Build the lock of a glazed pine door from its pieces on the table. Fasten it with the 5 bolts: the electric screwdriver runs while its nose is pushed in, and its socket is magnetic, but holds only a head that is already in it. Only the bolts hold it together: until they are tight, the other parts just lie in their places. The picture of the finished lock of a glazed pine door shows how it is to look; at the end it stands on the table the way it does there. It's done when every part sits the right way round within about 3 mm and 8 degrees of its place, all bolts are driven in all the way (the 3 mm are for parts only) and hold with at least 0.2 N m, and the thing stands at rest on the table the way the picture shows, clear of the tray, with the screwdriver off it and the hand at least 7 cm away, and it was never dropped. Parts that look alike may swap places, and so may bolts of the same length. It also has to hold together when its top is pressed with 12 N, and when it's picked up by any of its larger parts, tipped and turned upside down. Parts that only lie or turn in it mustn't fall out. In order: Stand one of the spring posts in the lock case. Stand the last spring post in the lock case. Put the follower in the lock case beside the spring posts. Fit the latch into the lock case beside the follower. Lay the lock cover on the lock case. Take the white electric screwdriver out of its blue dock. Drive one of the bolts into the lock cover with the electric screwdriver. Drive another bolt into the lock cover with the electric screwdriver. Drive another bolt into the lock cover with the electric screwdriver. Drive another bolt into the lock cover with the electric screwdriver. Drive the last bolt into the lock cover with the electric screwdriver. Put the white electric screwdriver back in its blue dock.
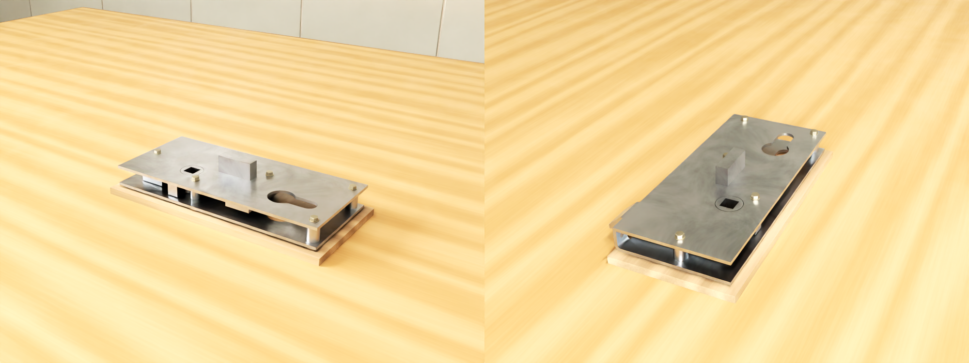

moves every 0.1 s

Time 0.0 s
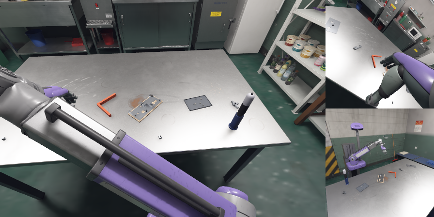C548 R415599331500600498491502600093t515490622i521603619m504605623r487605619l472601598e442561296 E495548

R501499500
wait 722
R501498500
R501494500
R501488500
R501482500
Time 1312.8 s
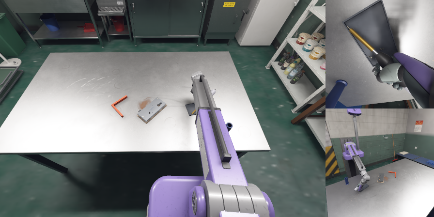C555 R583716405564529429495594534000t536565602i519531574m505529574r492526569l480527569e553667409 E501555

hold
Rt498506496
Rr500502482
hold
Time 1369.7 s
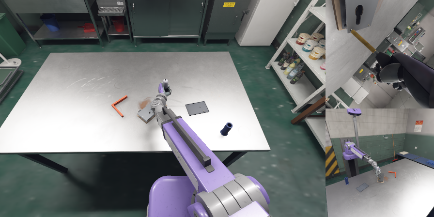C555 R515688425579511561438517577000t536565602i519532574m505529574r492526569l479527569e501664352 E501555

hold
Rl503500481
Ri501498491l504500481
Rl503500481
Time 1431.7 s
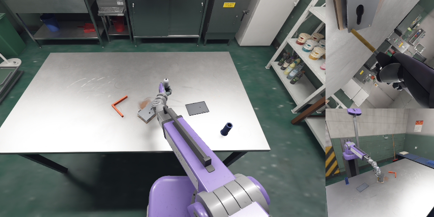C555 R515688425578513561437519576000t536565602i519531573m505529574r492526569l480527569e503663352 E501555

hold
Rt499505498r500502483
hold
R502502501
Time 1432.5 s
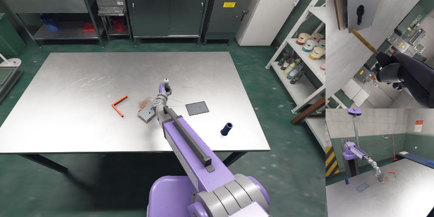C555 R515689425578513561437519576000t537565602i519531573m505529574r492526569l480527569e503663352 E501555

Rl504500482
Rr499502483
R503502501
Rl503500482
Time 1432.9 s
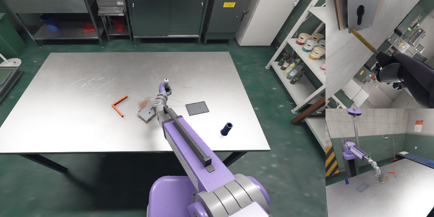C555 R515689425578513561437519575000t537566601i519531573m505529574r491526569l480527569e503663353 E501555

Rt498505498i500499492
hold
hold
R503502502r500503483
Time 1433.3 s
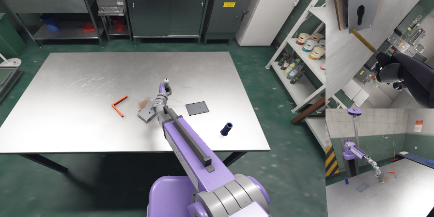C555 R516689425578513561437519576000t537565602i519531573m505529574r491526569l480527569e503663352 E501555

Rt497505497
hold
hold
Ri501499492
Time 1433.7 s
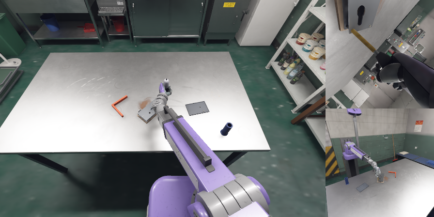C555 R516689425578513562437519575000t536565602i519531573m505529574r491526569l480527569e503663353 E501555

Rr501502483l503499482
R503502502
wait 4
Rr500502483
hold
R502502501
hold
hold
hold
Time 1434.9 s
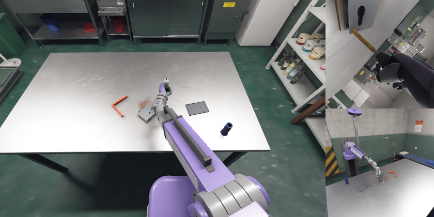C555 R516689425578514561437519575000t536565602i519531573m505529574r492526569l480527569e503663353 E501555

hold
Ri502499492l503500482
R502501501
R501500501502499497500
R501498500
R500497499502498497500t498505497i501499492
R499497499502498497500
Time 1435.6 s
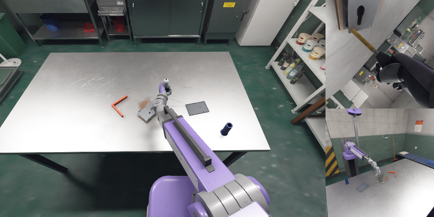C555 R515688425577513563436519574000t536565602i519531574m505529574r492526569l480527569e503663352 E501555

R498496499502497497500
R499495499
R499493499501498499500
R499490499
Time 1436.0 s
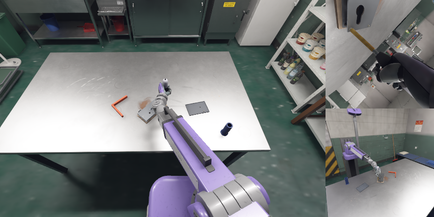C555 R514687425575510565434519573000t536565602i519532574m505529574r492526569l480527569e503663351 E501555

R499489499
R497490500
R496491500
Rl503500482
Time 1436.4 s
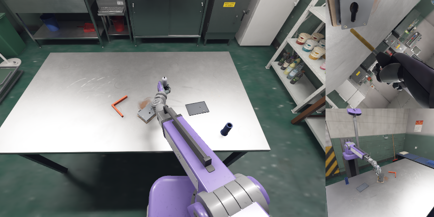C555 R513683425575510565434519573000t536565602i519532574m505529574r492526569l480527569e502660351 E501555

Ri500499492
Rr499502482
hold
hold
hold
hold
hold
Rt498506497r500502483
hold
hold
hold
hold
hold
Ri501498492r501502483l504500483
hold
hold
hold
Rl503500483
Rt498505496
hold
Rr500502482
hold
Rt498505498i501499491
hold
hold
Rl502500483
Rt498505497
hold
hold
Rr499502483l503500483
hold
hold
hold
hold
Rr500502483
hold
hold
hold
hold
hold
hold
hold
Rr501502483
hold
Rl504500483
hold
hold
Rr500502483l503500483
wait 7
R504498500500501502500
R507497500500503504500r499502483l502500483
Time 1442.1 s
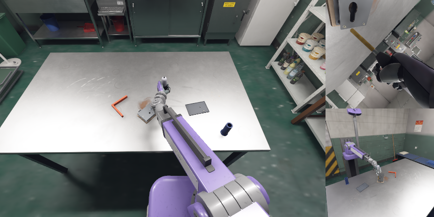C555 R513683425575510565434519573000t536565602i519531574m505529574r492526569l480527569e502660351 E501555

R514497501500506507500
R519496501500508510500
R524496501501511513500i500499491
R527495501501513515500
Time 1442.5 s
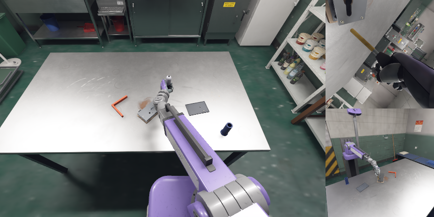C555 R519683425580518558440512579000t536565602i519531574m505529574r491526569l479527569e505658352 E501555

R529496500501515516500l503500483
R530496500501515516500r500502483
R528497498501515516500
R527497498501514516500
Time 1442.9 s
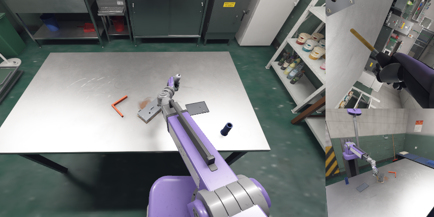C555 R530683425584534543455499589000t536565602i519532574m505529574r491526569l480527569e509654356 E501555

R527497496501515516500
R526497496501515516500t497505497
R525497495501515516500i501499491
R524498495501515516500r501502483
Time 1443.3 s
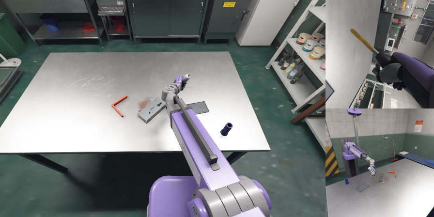C555 R539683423582550527474491596000t536565602i519532574m505529574r491526569l480527569e514650359 E501555

R523497495502515516500
R522497495502515516500
R521498495502515516500l504500483
R521500495501515516500
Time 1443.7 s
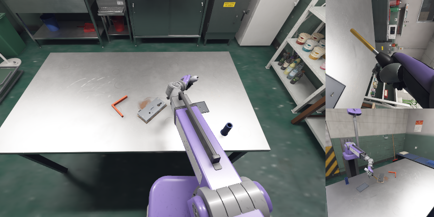C555 R547683421574566514495485599000t536565602i519532574m505529574r492526569l480527569e519646362 E501555

R518500494501515516500
R517501493501515516500l503500483
R515500492501515515500
R515499491501515516500r500502483
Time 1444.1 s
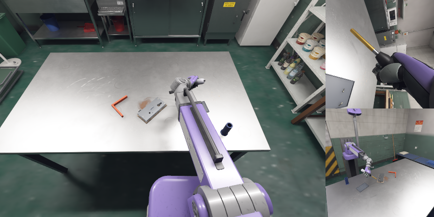C555 R552685419561579502517485597000t536565602i519532574m505529574r492526569l480527569e524642365 E501555

R514498490501515516500
R514499490501514516500t498504498
R513499491501515515500
R512500492501515515500
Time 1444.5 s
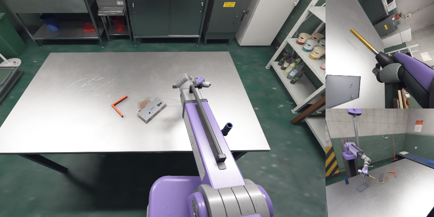C555 R557685415543590493538489592000t536565602i519532574m505529574r492526569l480527569e530638366 E501555

R511501492500515516500i502498490
R510501492500515516500
R509501492500515516500
R507501491500515516500t498505497
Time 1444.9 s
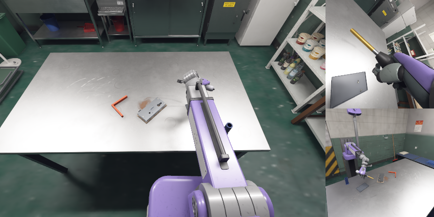C555 R559687412522597487557498582000t536565602i519531574m505529574r492526569l480527569e537634368 E501555

R506502490499515516500
R504502490499514516500l502500484
R503502490498514516500t498505497i501499490
R502501490498514516500
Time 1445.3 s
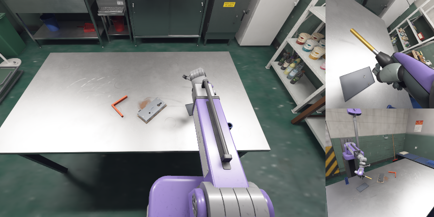C555 R560688409499599484570512570000t536565602i519531574m505529574r492526569l480527569e543632369 E501555

R502502490498515516500
R501503490498515515500r499502483
R501505489497514516500l503500483
R500505489496514516500
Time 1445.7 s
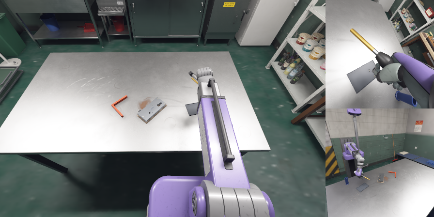C555 R559690405476596483578530555000t536565602i519531574m505529574r491526569l480527569e550631369 E501555

R500505489496514516500i500499490
R498504489496514516500
R498504488495513516500
R497504488495513516500r500502483
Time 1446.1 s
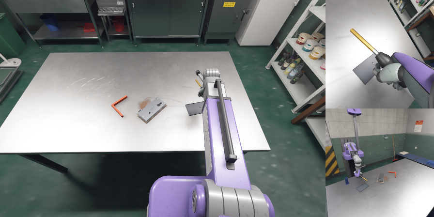C555 R557692401453587485578549539000t536565602i519531574m505529574r491526569l480527569e557632369 E501555

R497505488494513516500
R495506488494513516500
R496507487493512516500
R496507487493512515500r501503483
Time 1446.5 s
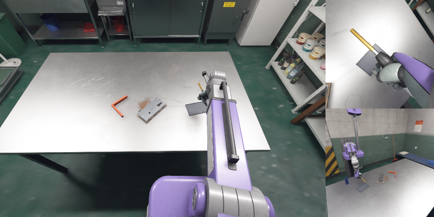C555 R555694397434574488571567522000t536565602i519531574m505529574r491526569l480527569e564635368 E501555

R496507486493512515500
R496506486493512516500i501499490
R495507485492512516500
R494508486491512516500
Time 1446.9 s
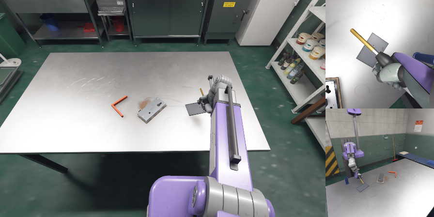C555 R552696392419558493558582504000t536565602i519531573m505529574r492526569l480527569e571640366 E501555

R493510485491511515500l504500483
R494511484491511515500
R494510484491510514500r500502483
R496509486492508513500l503500483
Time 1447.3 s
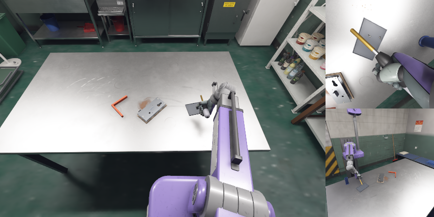C555 R549700387408540501540591487000t536565602i519531573m505529574r492526569l480527569e576648362 E501555

R496506489494506510500
R498504492496504506500
R499502495497502503500
hold
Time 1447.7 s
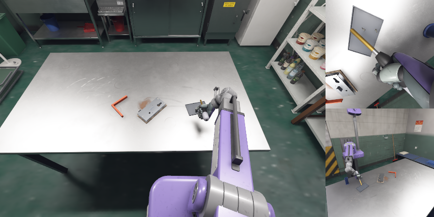C555 R548702384405530504529593479000t536565602i519531573m505529574r492526569l480527569e579653361 E501555

Rr499502483
hold
R500498499501500498500l502500484
hold
